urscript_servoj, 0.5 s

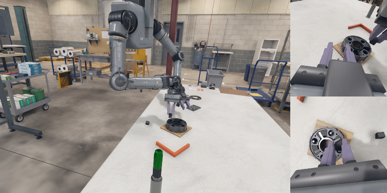R joints 4 20 -45 104 -7 -104 -52, 353 -152 105, 8 -36 -93, -97 -23 0, 20. L joints 40 33 -110 83 31 7 51, 425 -8 107, 48 -83 -27, -87 -50 -1, 31. Torso joints 557. Base. Camera 590 -1063 549, -40 85 -34, 90 43 4
servoj([0.0760, 0.3422, -0.7814, 1.8081, -0.1249, -1.8218, -0.9156]) # right
rq_move(200) # right
servoj([0.7011, 0.5755, -1.9208, 1.4428, 0.5491, 0.1269, 0.8902]) # left
rq_move(171) # left
set_torso([0.557])
set_base([0.000, 0.000, 0.0000])

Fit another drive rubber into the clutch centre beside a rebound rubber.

servoj([0.0874, 0.3393, -0.8101, 1.7401, -0.1265, -1.7575, -0.8910]) # right
rq_move(227) # right
